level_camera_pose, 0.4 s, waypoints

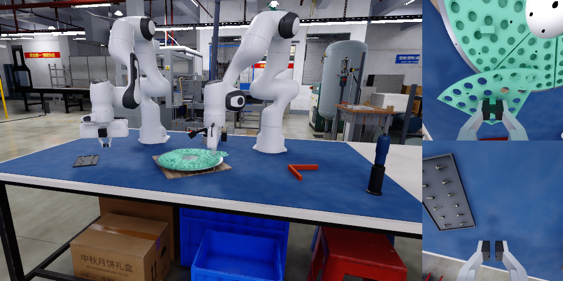R -475 291 1060, 0 100 0, 98 0 20, 7. L 16 289 971, 0 100 0, 11 0 99, 7. Camera 380, 0 24 97, 100 -1 0
R381573515500600500598500520007 L504572493500600500511500599007

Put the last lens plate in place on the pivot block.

R352574516500600500600500501009 L473572511500600500540500592000
